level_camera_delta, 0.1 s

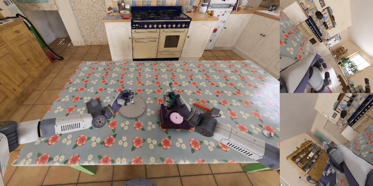R 89 367 309, -99 -13 -2, 0 -18 98, 0, tips 68 94 79, 22 41 71, 5 36 67, -11 34 65, -27 36 67. L -27 437 392, 98 -17 6, 6 0 -100, 5, tips 18 -33 107, 18 -61 108, 7 -43 74, -10 -40 66, -21 -39 60. Base. Camera 1390, 0 73 69, 100 0 0

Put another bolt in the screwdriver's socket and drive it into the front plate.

R501506501499500501500t496502500i500501497m500502495r500502495l499502497 L500500500500500500501t500500500i500500500m500500500r500500500l501500500 B500500500
